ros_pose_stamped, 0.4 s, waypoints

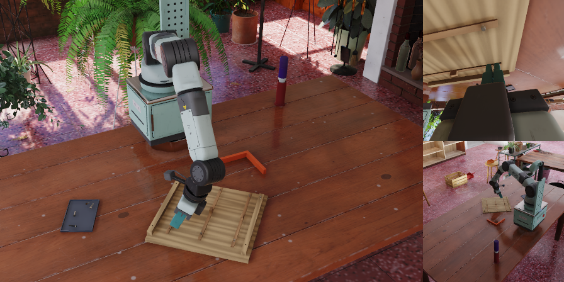R 494 -213 46, -29 -30 -91, 72 -69 0, 6. Camera 1553 -698 1068, -73 42 -54, 48 88 2
pose: {position: {x: 0.4938, y: -0.2133, z: 0.0463}, orientation: {x: 0.898, y: 0.384, z: -0.197, w: 0.085}}
gripper: {position: 0.0060}

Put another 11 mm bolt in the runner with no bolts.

pose: {position: {x: 0.4961, y: -0.2100, z: 0.0387}, orientation: {x: 0.899, y: 0.376, z: -0.205, w: 0.088}}
gripper: {position: 0.0000}
